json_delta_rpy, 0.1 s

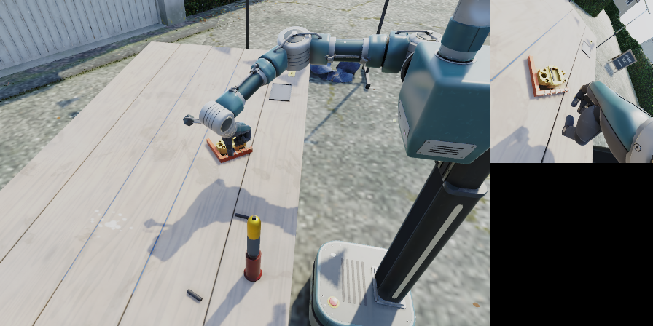R 553 -46 861, -14 2 -99, -11 -99 0, 10, tips 18 29 106, 18 64 108, 7 43 74, -10 40 66, -21 39 60. Base. Camera 366 713 1538, 15 -71 -69, -98 -20 -1

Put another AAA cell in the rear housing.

{"arm": {"position": {"x": -0.4, "y": 1.4, "z": 0.3}}, "base": {"forward": -6.7, "left": 20.0, "turn_left": 0.0}}
